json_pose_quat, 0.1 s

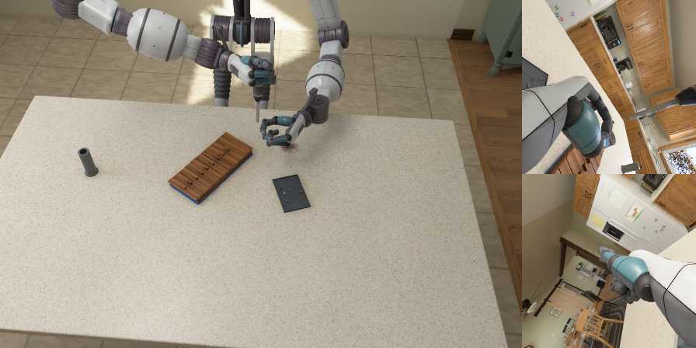R 540 190 439, -15 99 5, 99 15 -5, 0, tips 85 117 98, 32 54 91, 7 51 86. L 559 125 181, 16 -98 9, -98 -14 14, 0, tips 24 -49 133, 28 -64 135, 9 -54 86. Base. Camera 1721 210 1376, -63 -4 -77, -8 100 1
{"right": {"position": [0.540, 0.190, 0.439], "rotation": [0.559, -0.463, -0.512, -0.459], "gripper": 0.000, "thumb": [0.085, 0.117, 0.098], "index": [0.032, 0.054, 0.091], "middle": [0.007, 0.051, 0.086]}, "left": {"position": [0.559, 0.125, 0.181], "rotation": [0.519, 0.543, -0.400, 0.525], "gripper": 0.000, "thumb": [0.024, -0.049, 0.133], "index": [0.028, -0.064, 0.135], "middle": [0.009, -0.054, 0.086]}, "base": [0.000, 0.000, 0.000]}

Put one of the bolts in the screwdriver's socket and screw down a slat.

{"right": {"position": [0.543, 0.191, 0.426], "rotation": [0.549, -0.473, -0.507, -0.467], "thumb": [0.083, 0.118, 0.098], "index": [0.032, 0.054, 0.087], "middle": [0.007, 0.052, 0.082]}, "left": {"rotation": [0.516, 0.549, -0.402, 0.520], "thumb": [0.025, -0.051, 0.132], "index": [0.028, -0.063, 0.134], "middle": [0.009, -0.054, 0.087]}}
